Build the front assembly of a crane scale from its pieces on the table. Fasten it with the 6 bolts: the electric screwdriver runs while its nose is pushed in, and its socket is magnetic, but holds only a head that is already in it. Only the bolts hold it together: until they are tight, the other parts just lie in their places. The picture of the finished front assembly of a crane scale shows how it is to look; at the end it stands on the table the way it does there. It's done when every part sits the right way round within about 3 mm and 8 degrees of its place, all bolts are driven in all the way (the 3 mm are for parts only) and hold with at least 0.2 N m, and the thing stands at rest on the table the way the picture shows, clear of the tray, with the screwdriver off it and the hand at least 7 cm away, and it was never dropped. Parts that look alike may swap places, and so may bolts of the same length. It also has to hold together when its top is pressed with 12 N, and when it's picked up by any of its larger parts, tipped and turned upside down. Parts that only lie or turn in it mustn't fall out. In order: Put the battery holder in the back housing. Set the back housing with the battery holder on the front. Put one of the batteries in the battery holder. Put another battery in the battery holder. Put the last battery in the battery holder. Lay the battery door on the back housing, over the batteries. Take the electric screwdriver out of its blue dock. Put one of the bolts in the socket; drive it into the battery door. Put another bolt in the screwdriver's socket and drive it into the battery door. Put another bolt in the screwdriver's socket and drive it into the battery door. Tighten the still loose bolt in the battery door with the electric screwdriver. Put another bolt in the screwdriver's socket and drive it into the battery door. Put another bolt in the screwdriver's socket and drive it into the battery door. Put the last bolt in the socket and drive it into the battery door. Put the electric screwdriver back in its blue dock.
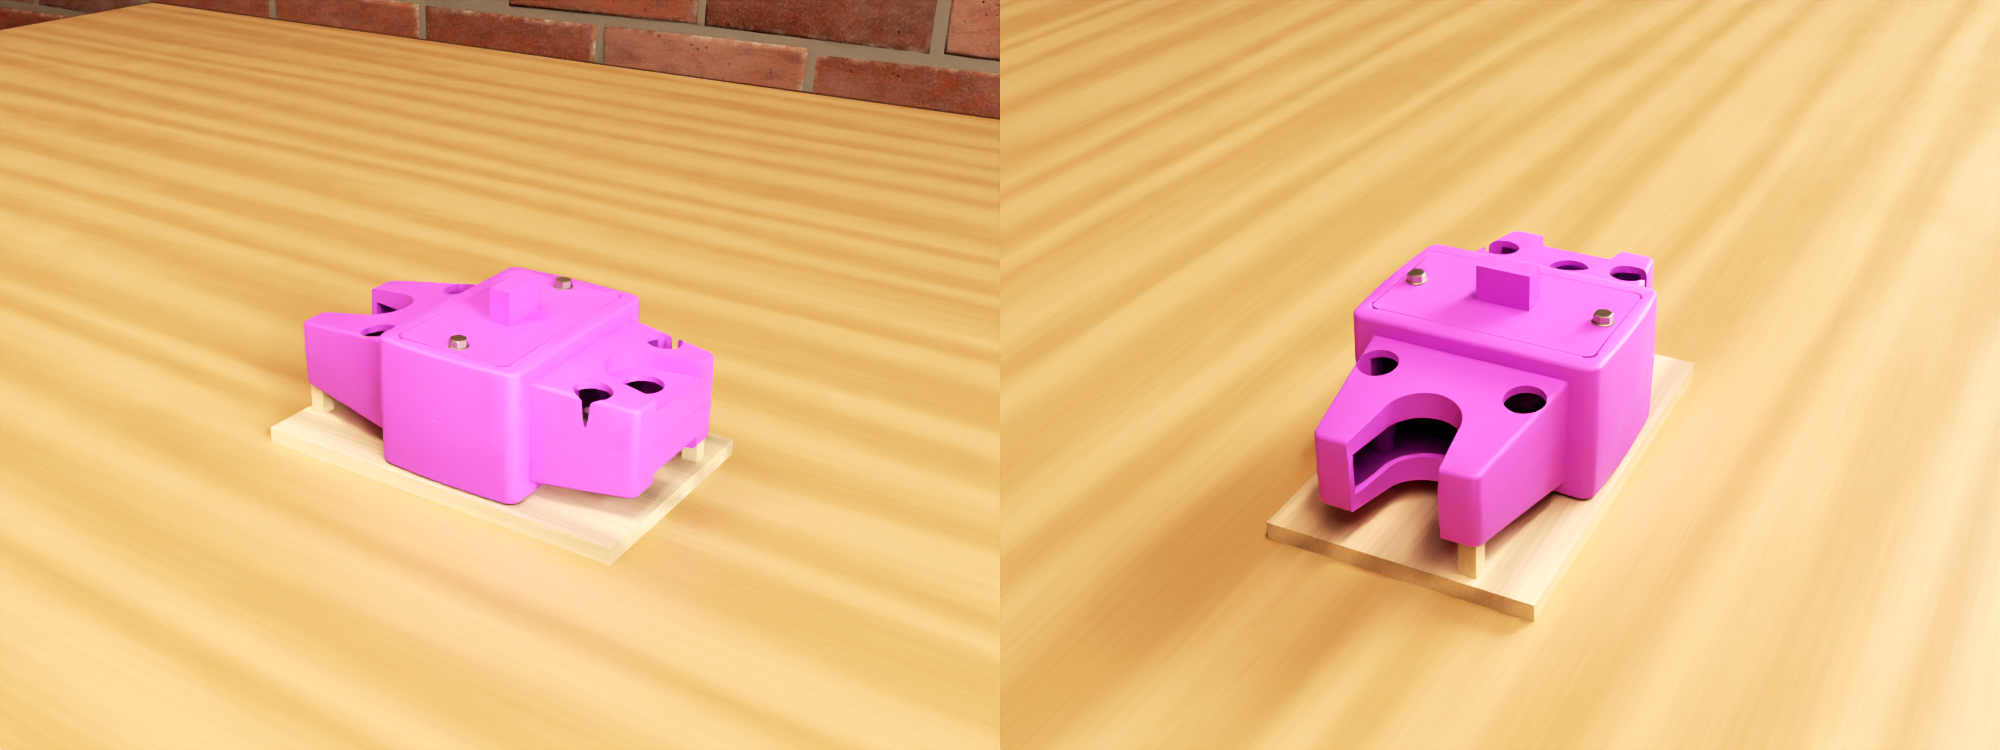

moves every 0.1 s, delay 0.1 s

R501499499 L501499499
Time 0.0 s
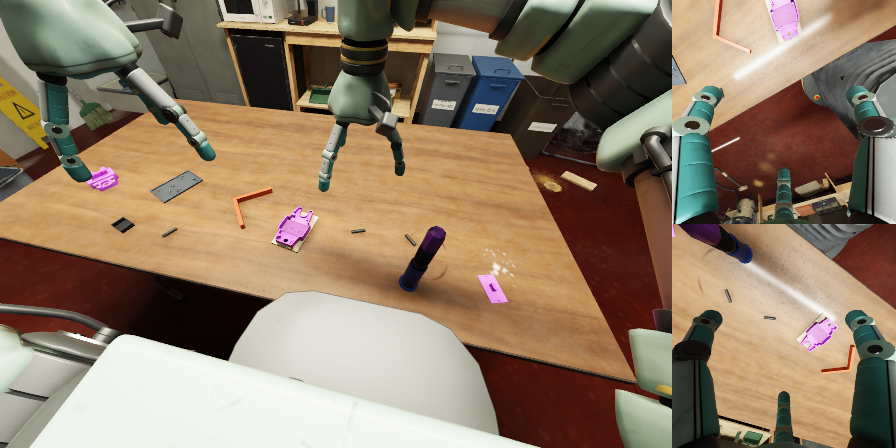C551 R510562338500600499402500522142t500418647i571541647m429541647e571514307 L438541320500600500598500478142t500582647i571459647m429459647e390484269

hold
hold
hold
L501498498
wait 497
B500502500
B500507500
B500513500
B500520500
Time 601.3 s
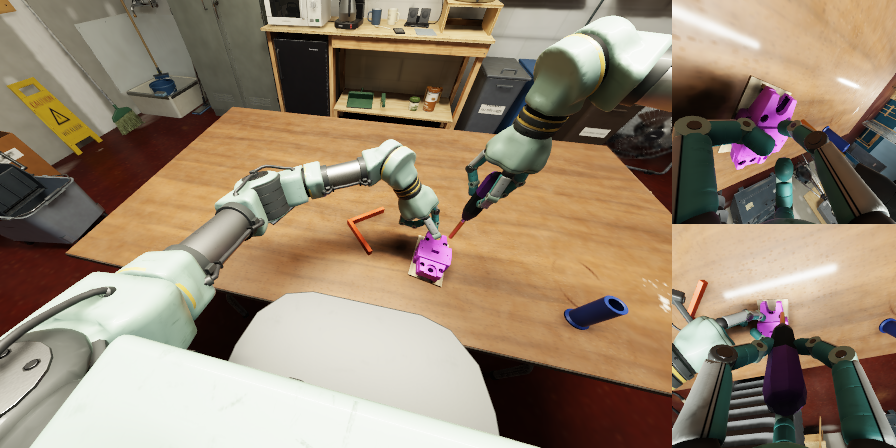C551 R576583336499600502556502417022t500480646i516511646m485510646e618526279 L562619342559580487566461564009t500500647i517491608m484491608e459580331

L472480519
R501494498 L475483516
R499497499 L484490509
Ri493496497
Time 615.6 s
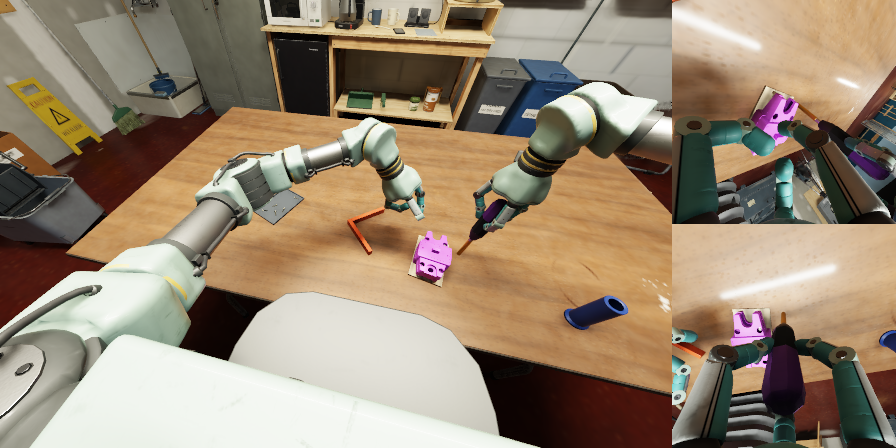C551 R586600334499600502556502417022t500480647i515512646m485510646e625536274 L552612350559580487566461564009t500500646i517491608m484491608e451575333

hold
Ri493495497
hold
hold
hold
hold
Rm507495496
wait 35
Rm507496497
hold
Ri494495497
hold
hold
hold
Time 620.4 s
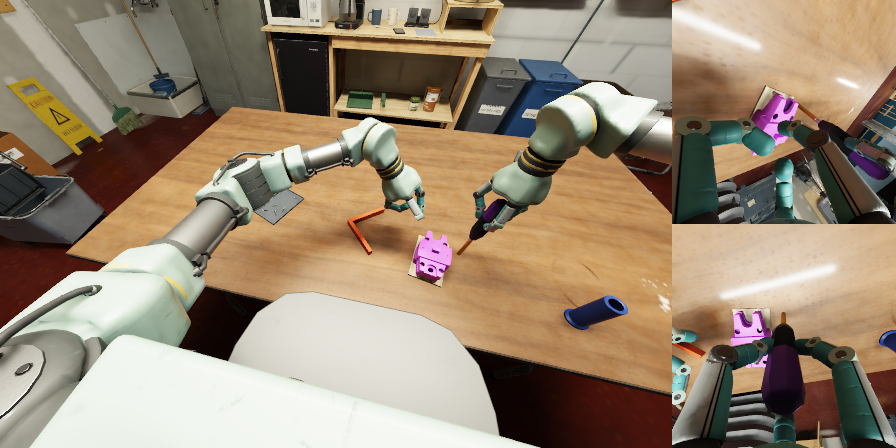C551 R586600334499600502556502417022t500480647i515511646m485510646e625536274 L552612350559580487566461564009t500500646i517491608m484491608e451575333

Ri493496497
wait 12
Rm507495496
R499499499
hold
hold
R499500499t500504498i495497498m505497498
Rt500501499i499499499m501499499
Rt500499500i501500500m499500500
Rt500498500i502501500m498501500
Rt500497500i503502500m497502500
Rt500495500i504503500m496502500
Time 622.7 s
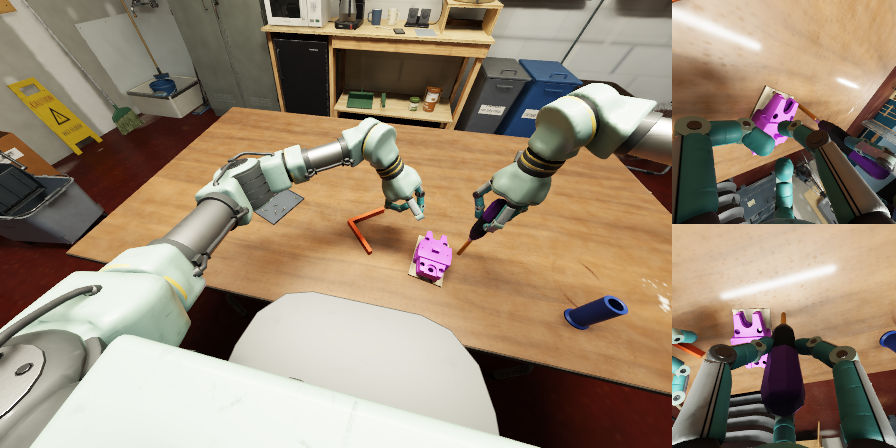C551 R586601334499600502556502417025t500479647i516512646m484510646e626536274 L552612350559580487566461564009t500500646i517491608m484491608e451575334

R498499499i504501501m496502501
Ri504500501m496502501
hold
R497499501
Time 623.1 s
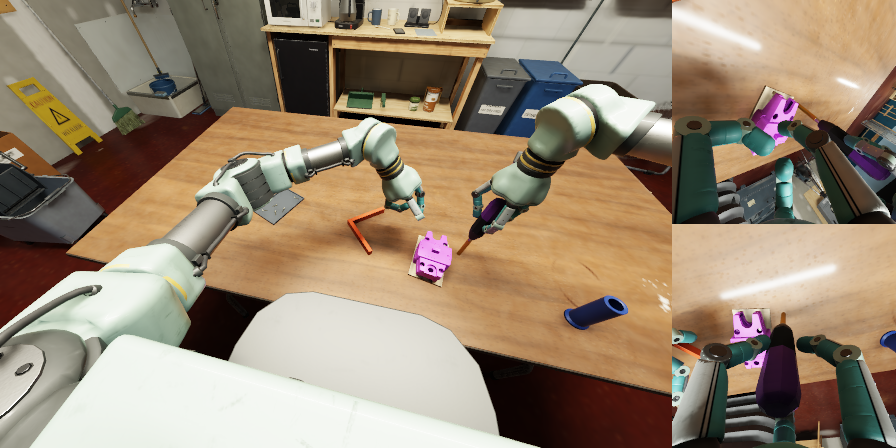C551 R586601334499600502556502417034t500474647i521513647m479512646e625536274 L552612350559580487566461564009t500500646i517491608m484491608e451575334

R496499503
hold
hold
hold
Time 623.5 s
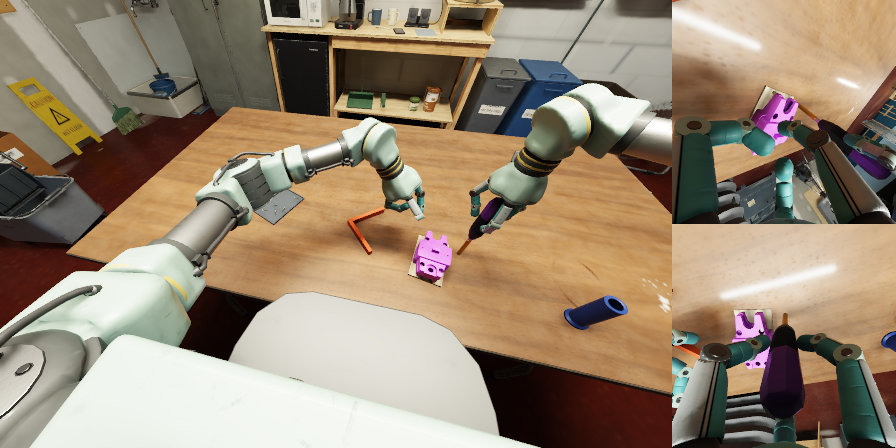C551 R585601335499600501556502417036t500474647i522513647m478513647e625536275 L552612350559580487566461564009t500500646i517491608m484491608e451575334

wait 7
Rt500506500i495497500m504497500
hold
Rt500506500m504497500
Rt500502499i498499499m502499499
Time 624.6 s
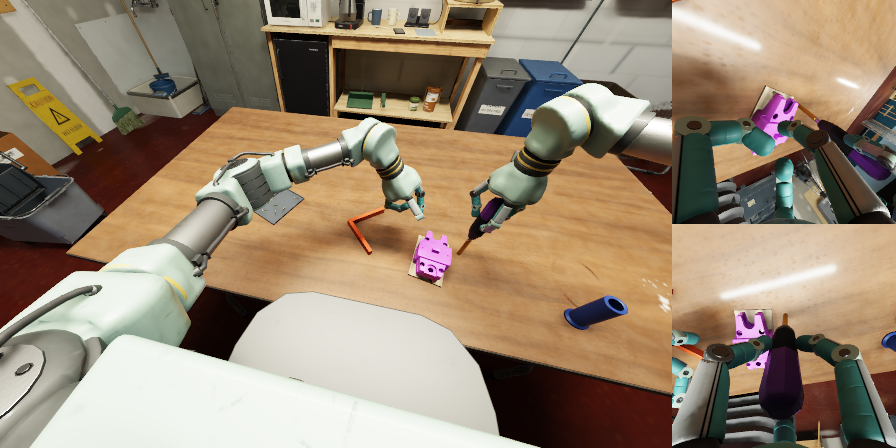C551 R586601335499600502556502417031t500477647i520512647m480512647e625536275 L552612350559580487566461564009t500500646i517491608m484491608e451575334

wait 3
R498501499
R498504499
R499506500
R500507500
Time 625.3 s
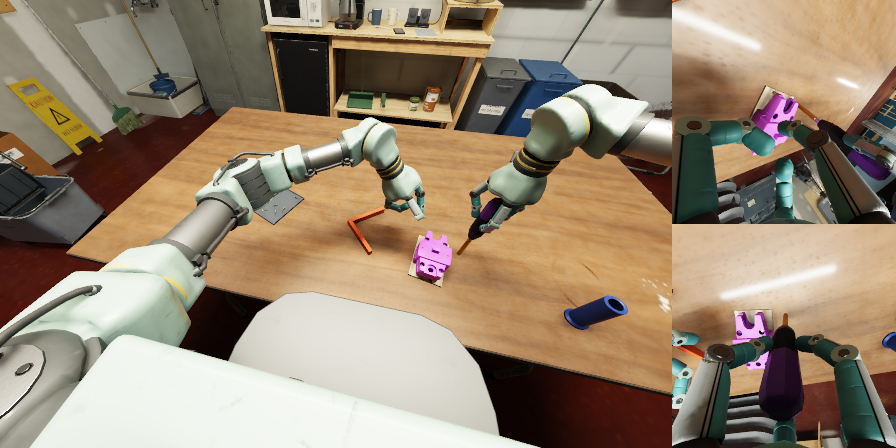C551 R585602335499600502556502417030t500477647i520512647m480512647e625536275 L552612350559580487566461564009t500500646i517491608m484491608e451575334

R500507500
R500507499
R499507499m501498500
R499508499
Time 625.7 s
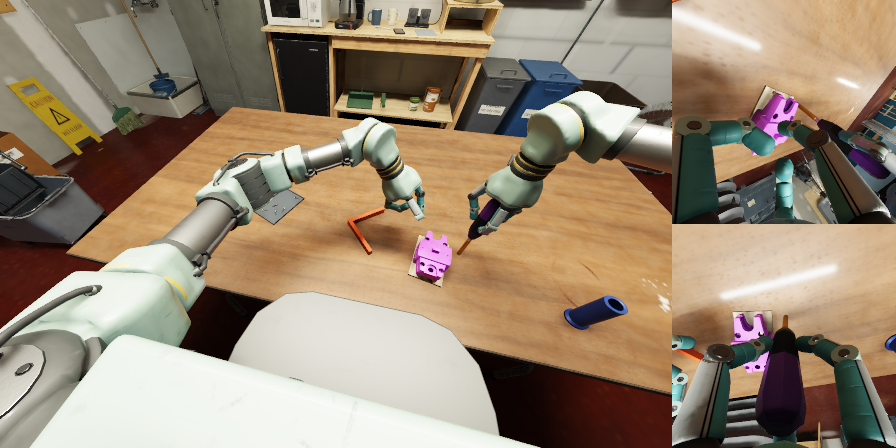C551 R586604336499600502556502417030t500477647i520512647m480512646e625538275 L552612350559580487566461564009t500500646i517491608m484491608e451575334

R499508499
R499507499
hold
R499502499
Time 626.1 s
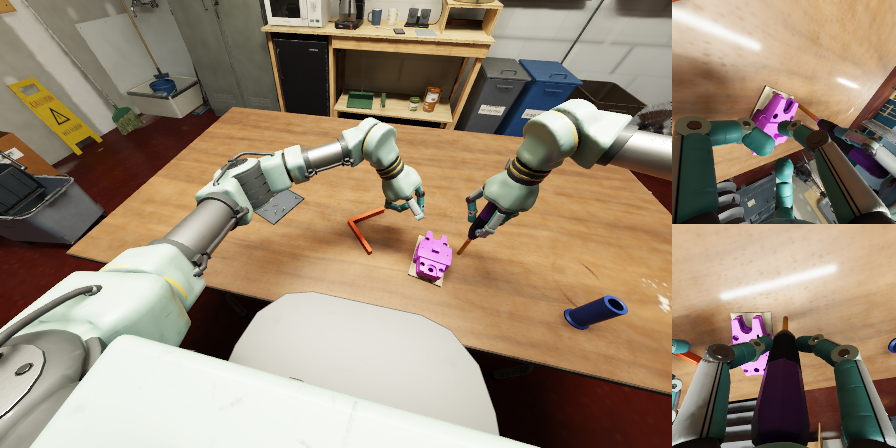C551 R586607336499600502556502417030t500477647i520512647m480512647e625539276 L552612350559580487566461564009t500500646i517491608m484491608e451575334

Ri499498499
hold
Rm502499499
hold
Ri498499500
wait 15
Rm502500500
hold
hold
hold
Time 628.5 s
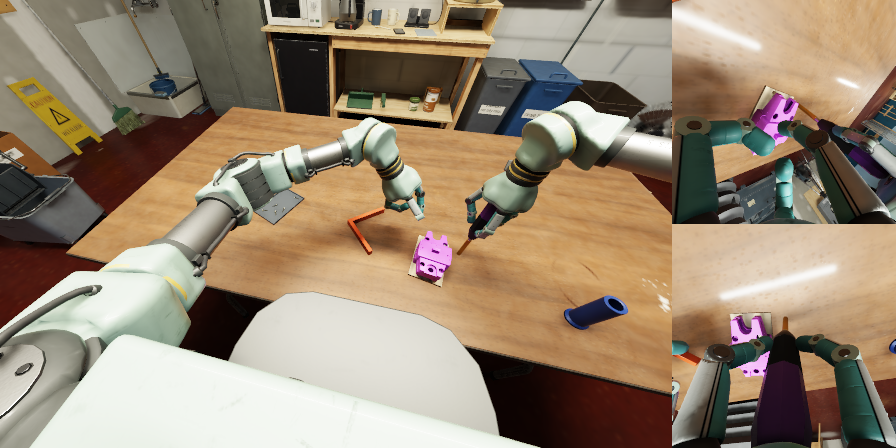C551 R586607336499600502556502417030t500477647i520512647m480512646e625539276 L552612350559580487566461564009t500500646i517491608m484491608e451575334

hold
Rm502499499
hold
hold
hold
hold
hold
hold
hold
hold
Rm501499500
hold
hold
hold
hold
hold
hold
hold
hold
hold
hold
Rm502499499
hold
hold
Rt500501500
hold
hold
hold
hold
hold
hold
hold
hold
Rm501499500
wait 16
Rt500501500i499500500m501500500
Rt500499500i501500500m499500500
Rt500497500i502501500m498501500
Ri502501500
hold
hold
R499499499
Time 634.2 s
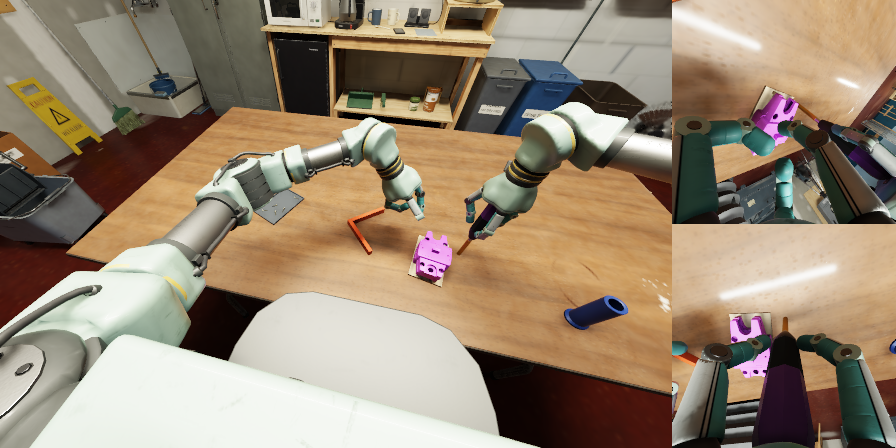C551 R586608335499600501556502417035t500474647i522513647m478513647e625540276 L552612350559580487566461564009t500500646i517491608m484491608e451575333

R499501500
R499502500
R499502499
hold
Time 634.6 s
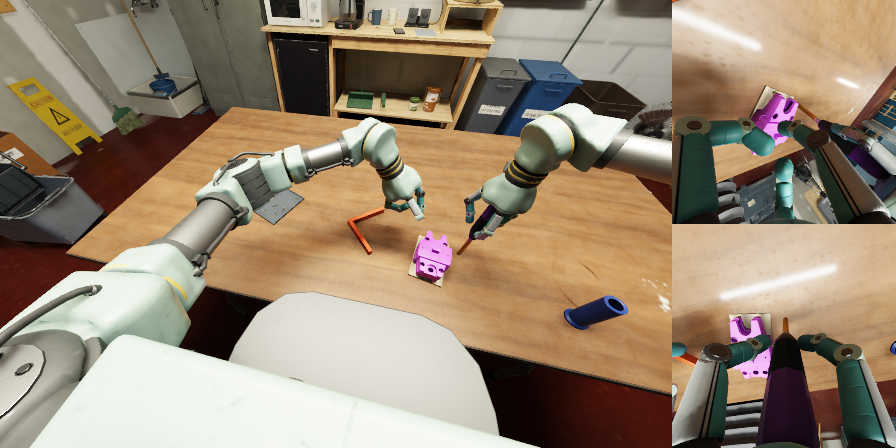C551 R586608336499600502556502417036t500474647i522513647m478513647e625540276 L552612350559580487566461564009t500500646i517491608m484491608e451575334

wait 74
Rt500502500i499499500m501499500
Rt500506500i495497500m504497500
hold
Rt500506500i499499500m501500500
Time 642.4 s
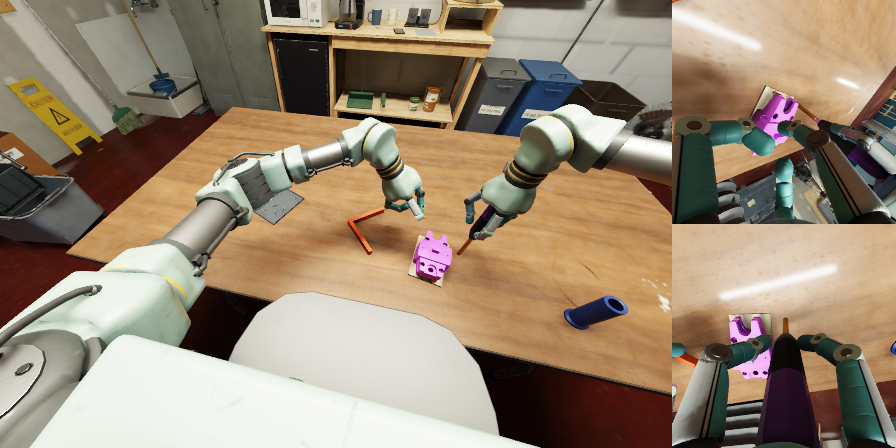C551 R586608336499600502556502417034t500476647i522513647m478513647e625540276 L552612350559580487566461564009t500500646i517491608m484491608e451575334

Rt500506499i500500499m500501499
Rt500504498i493496497m507497497
R499500499t500509495i485491493m515492494
Rt500514493i478487489m521488490
Rt500515492i478487488m521488489
Rt500515493m520489490
Ri479488489
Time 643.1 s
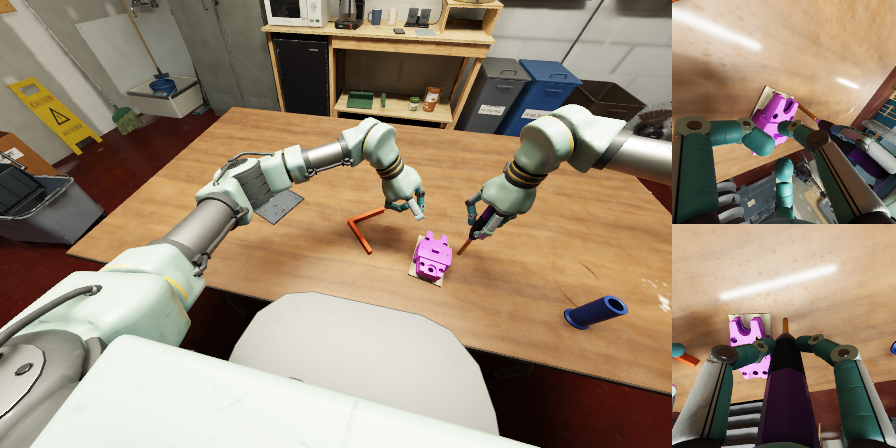C551 R586608336499600501556502417027t500481646i520512647m480511646e625540276 L552612350559580487566461564009t500500646i517491608m484491608e451575334

hold
hold
hold
Rm520490490
hold
hold
Rm521490490
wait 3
Rt500522488i470483481m529485482
R499499499t500527484i464479474m535482475
R499496499t500528483i463479472m536482474
R498490499
R496480499
R491467500
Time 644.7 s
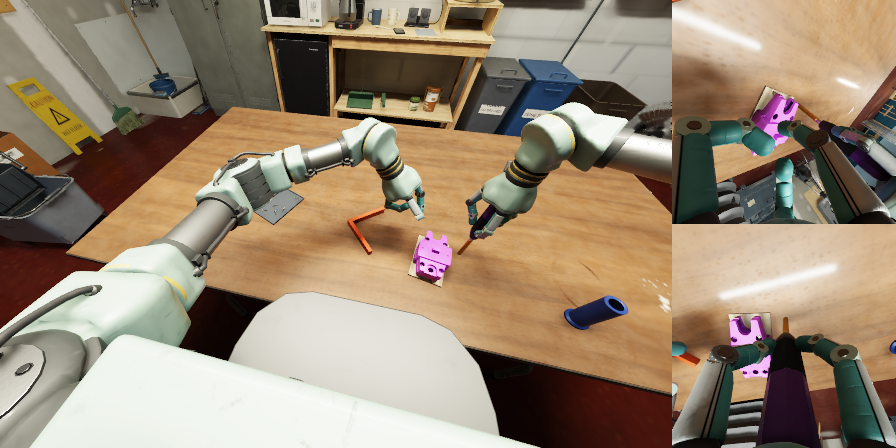C551 R586607335499600501555502417026t500482646i520511647m481511646e625540276 L552612350559580487566461564009t500500646i517491608m484491608e451575333

R488456500
R485451500
R486454501
R488463502
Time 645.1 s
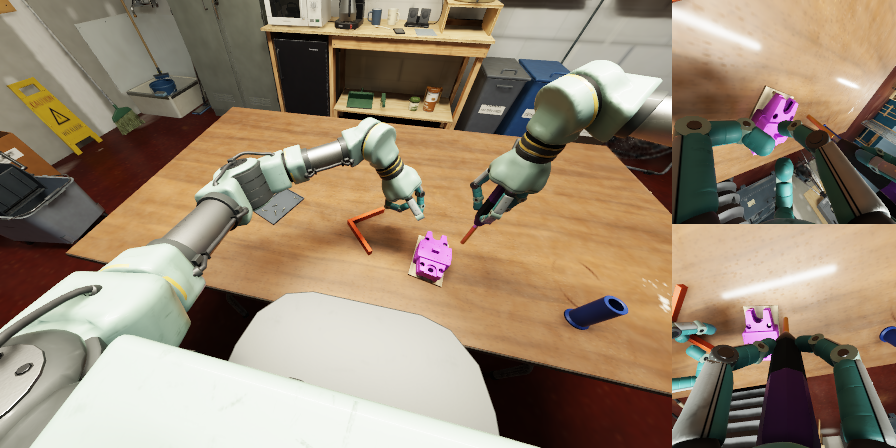C551 R582592336499600502556502417026t500482646i520511647m481511646e623532276 L552612350559579487566461564009t500500646i517491608m484491608e451575333

R492475502
hold
R498494500
hold
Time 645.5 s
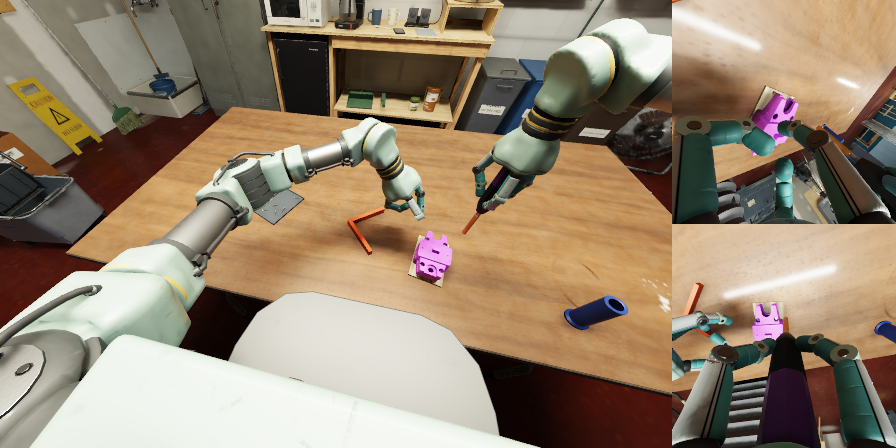C551 R579584337499600502556502417026t500482646i520511647m481511646e620526277 L552612350559580487566461564009t500500646i517491608m484491608e451575333

hold
hold
hold
hold
hold
Ri463480472
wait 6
Ri462480472
hold
hold
hold
hold
hold
Rm536483474
hold
hold
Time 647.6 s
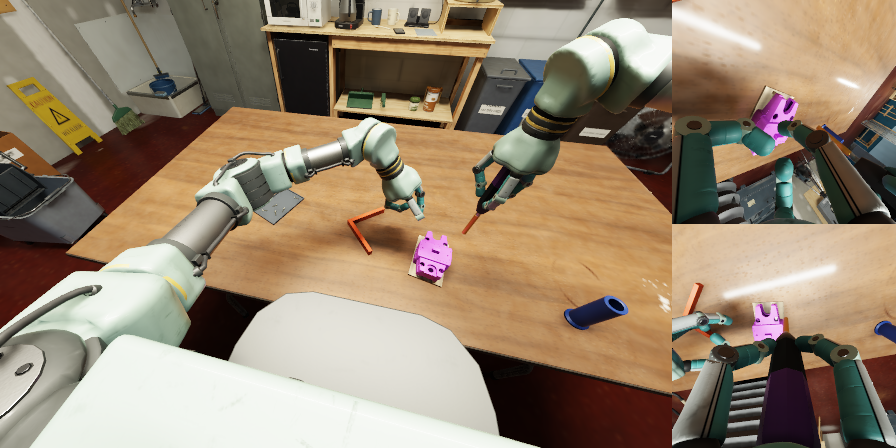C551 R579585337499600502556502417026t500482646i520512647m481511646e620526277 L552612350559580487566461564009t500500646i517491608m484491608e451575333

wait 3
Ri463481472
Ri463481473
hold
hold
Rt501527484
Rt501527484
Rt501527484
Rt501527484i462481473
Rt501527484
Rt501527484
Rt501526484
Rt501526484
Rt501526484
Rt501527484
Rt501526484
Rt501526484
Rt501526484
Rt501526484i462481472
Rt501526484
Rt501526484
Rt501526484
Rt501526484
Rt501526484
Rt501526484
Rt501526484
Rt501526484
Rt501526484
Rt501526484
Rt501526484
Rt501526484
Rt501526484
Rt501526484
Rt501526484
Rt501526484
Rt501526484
Rt501526484
Rt501526484
Rt501526484
Rt501526484
Rt501526484
Rt501526484
Rt501526484
Rt501526484
Rt501526484
Rt501526484
Rt501526484m536483474
Rt501526484
Rt501526484
Rt501526485
Rt501526485
Rt501526485
Rt501526485
Rt501525485
Rt501525485
Rt501525485
Rt501525485
Rt501525485
Rt501525485
Rt501525485
Rt501525485
Rt501525485
Rt501525485
Rt501525485
Rt501525485
Rt501525485
Rt501525485
Rt501525485
Rt501525485
Rt501525485
Rt501525485
Rt501525485
Rt501525485
Rt501525485
Rt501525485
Rt501525485
Rt501525485
Rt501525485
Rt501525485
Rt501525485
Rt501525485
Rt501525485
Rt501525485
Rt501525485
Rt501525486
Rt501525486
Rt501525486
Rt501525485
Rt501525485
Rt501525485
Rt501525485
Rt501525485
Rt502525486
Rt502525486
Rt502525486
Rt502525485
Rt502525485
Rt502525486m536484475
Rt502525486
Rt502525486i461482472
Rt502525486
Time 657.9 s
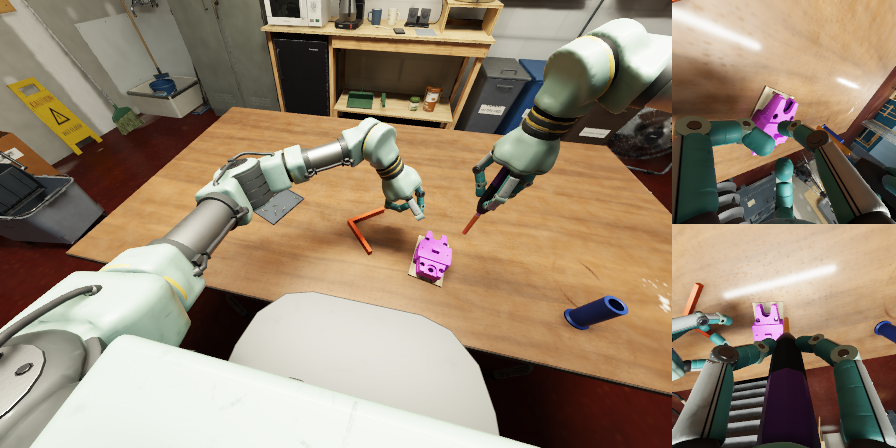C551 R579585337499600502556502417026t500482646i520512647m481511646e620526277 L552612350559580487566461564009t500500646i517491608m484491608e451575333

Rt502524486
Rt502524486
Rt502524486
Rt502524486
Rt502524486
Rt502524486
Rt502524486
Rt502524486
Rt502524486
Rt502524486
Rt502524486
Rt502524486
Rt502524486
Rt502524486
Rt502524486
Rt502524486
Rt502524486
Rt502524486
Rt502524486
Rt502524486
Rt502524486
Rt502524486
Rt502524486
Rt502524486
Rt502524486
Rt502524486
Rt502524486
Rt502524486
Rt502524486
Rt502524486
Rt502524486
Rt502524486
Rt502524486
Rt502524486
Rt502524486
Rt502524486
Rt502524486
Rt502524486
Rt502524486
Rt502524486
Rt502524486i461481471
Rt502524486
Rt502524486
Rt502524486
Rt502524486
Rt502524486
Rt502524486
Rt502524486
Rt502524486
Rt502524486
Rt502523486
Rt502523486m535484475
Rt502523486
Rt502523486
Rt502523486
Rt502523486
Rt502523486
Rt502523486
Rt502523486
Rt502523486
Rt502523486
Rt502523486
Rt502523486
Rt502523487
Rt502523487 Lt500512505i503498511m497498511
Rt502523487 Lt500538509i517490531m482490531
Rt502523486 Lt500561506i540477538m459477538
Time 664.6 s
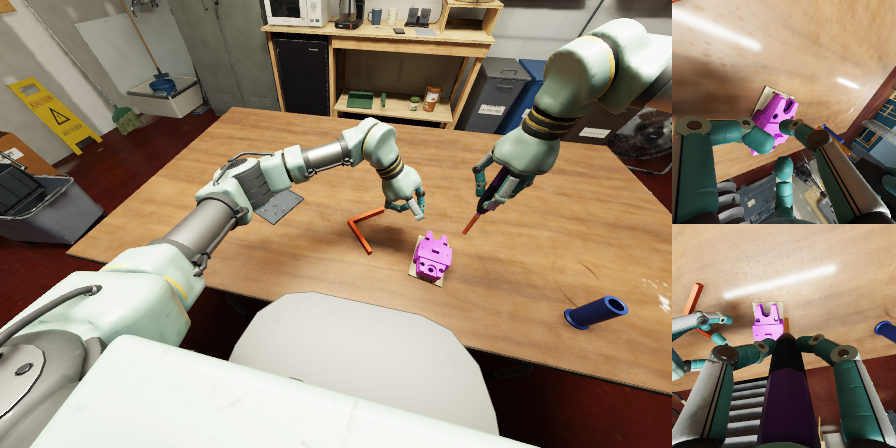C551 R579585337499600502556502417026t500482646i520512647m481511646e620526277 L552612350559580487566461564015t500506649i518490614m483490614e451575333

Rt502523486 Lt500565497i549472527m451472527
Rt502523487 Li536479510m464479510
Rt502523487 Lt500526492i521488499m479488499
Rt502523487 Lm492495498
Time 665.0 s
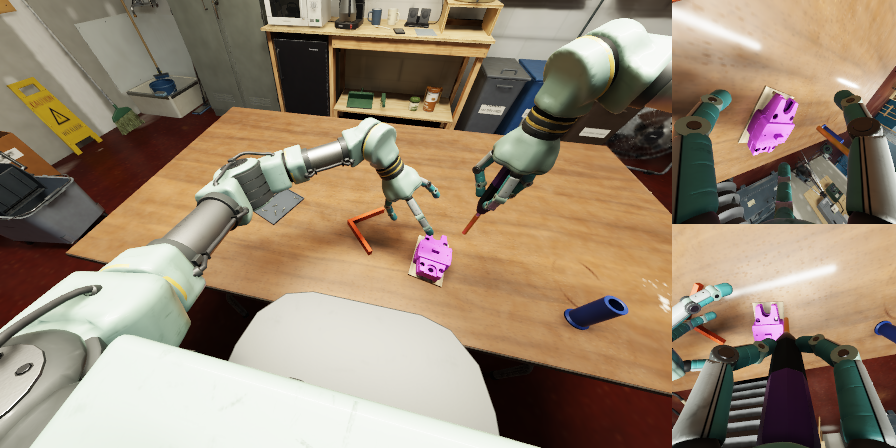C551 R579585337499600502556502417026t500482646i520512647m481511646e620526277 L552612350559580487566461564134t500574650i566462648m435463648e451575333

Rt502523487m535485476
Rt502523487
Rt502523487
Rt502523487
Rt502523487
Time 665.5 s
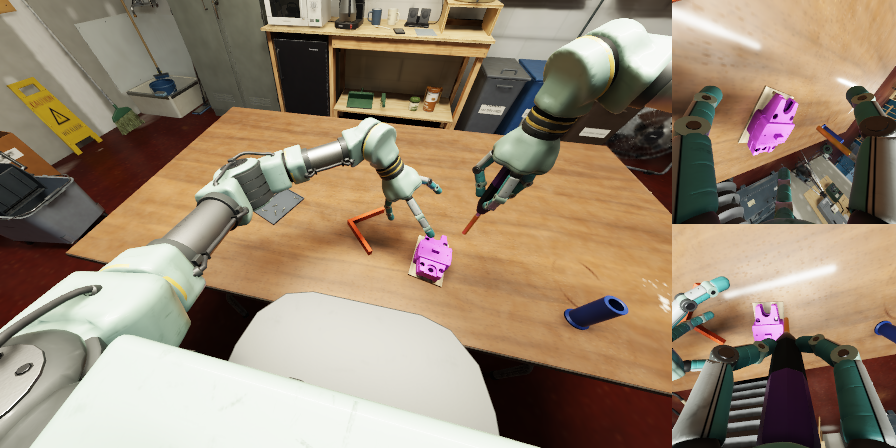C551 R579585337499600502556502417026t500482646i520512647m481511646e620526277 L552612350559580487566461564142t500582646i571459647m429459647e451575333

Rt502523487
Rt502523487
Rt502523487 Lt500498500i498501500m502501500
Rt502523487 L495499501499499501500t500495502i495503502m505503502
Rt502523487 L489501504498497502500t500490503i488507504m512507504
Rt502523487 L478503510496493505500t500480504i475514505m525514505
Rt502523487 L467505514495490507500t500474504i466519504m533519504
Rt502523487 L457505518493487509500t500475501i467519500m533519500
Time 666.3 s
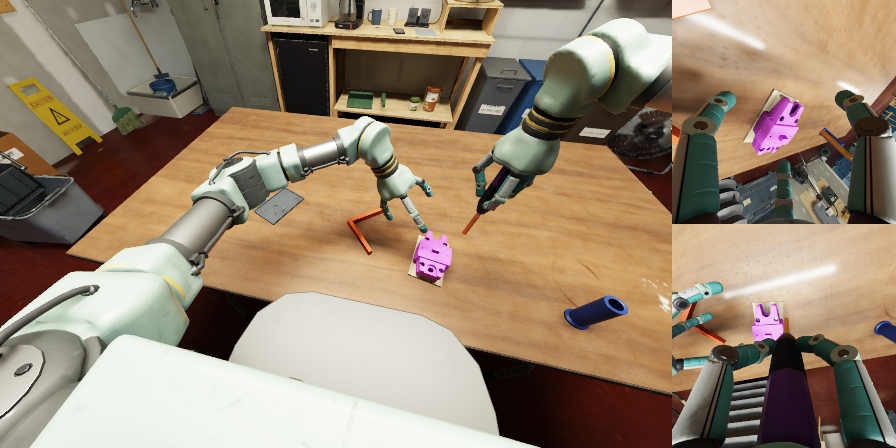C551 R579585337499600502556502417026t500482646i520512647m481511646e620526277 L547613352557581488564466569112t500567650i554469651m446469651e449574334

Rt502523487 L453504519493485510500t500479499i473516496m527516496
Rt502523487 L450503520493484511500t500486496i484509494m516509494
Rt502523487 L448502521493483511500t500520496i516491496m484491496
Rt502523487 L447501523493483511500t500517497
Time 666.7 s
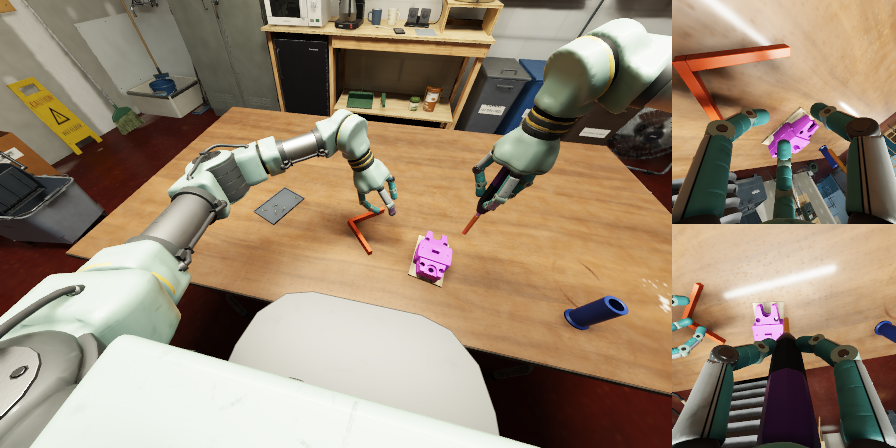C551 R579584337499600502556502417026t500482646i520512647m481511646e620526277 L530615360548587490553480582048t500542649i523487648m477487648e440571334

Rt502523487 L446501524493482511500t500500498i514492499m486492499
Rt502523487 L447501523494482511500
Rt502523487 L447503522494482511500t500497499i497501499m503501499
Rt502523487 L448502522495482511500t500497500i496502498m504502498
